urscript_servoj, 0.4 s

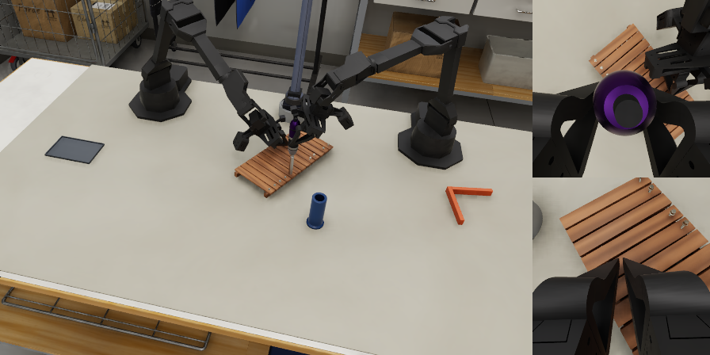R joints 60 25 102 53 44 -97, 204 8 35, -32 56 -77, 87 50 0, 4. L joints 54 13 90 12 53 -25, 328 45 153, 11 -42 -90, -96 -28 2, 29. Camera 1261 138 887, -72 -12 -69, -21 98 4
servoj([1.0496, 0.4422, 1.7823, 0.9306, 0.7658, -1.6935]) # right
rq_move(239) # right
servoj([0.9421, 0.2331, 1.5710, 0.2026, 0.9270, -0.4304]) # left
rq_move(142) # left

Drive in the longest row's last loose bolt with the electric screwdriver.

servoj([0.9429, 0.2362, 1.5710, 0.2027, 0.9263, -0.4366]) # left
rq_move(158) # left
